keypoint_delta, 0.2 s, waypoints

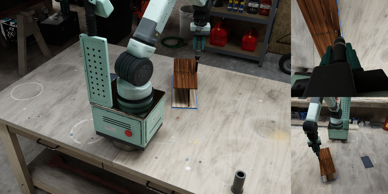R 266 722 1454, 1 100 0, 100 -1 -8, 31. Camera 1003, -1 58 81, 100 1 0

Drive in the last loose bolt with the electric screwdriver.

R500496500510500499490500501
